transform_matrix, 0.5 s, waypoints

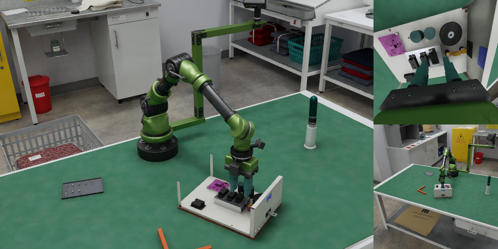R 495 74 87, 0 -1 -100, 91 42 -1, 40. Camera 1417 -569 905, -79 40 -46, 47 88 -4
matrix: -0.417 0.909 -0.002 0.495 0.909 0.417 -0.008 0.074 -0.006 -0.005 -1.000 0.087; gripper: 0.040

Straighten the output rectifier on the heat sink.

matrix: -0.118 0.993 -0.004 0.495 0.993 0.118 -0.006 0.075 -0.006 -0.005 -1.000 0.086; gripper: 0.047
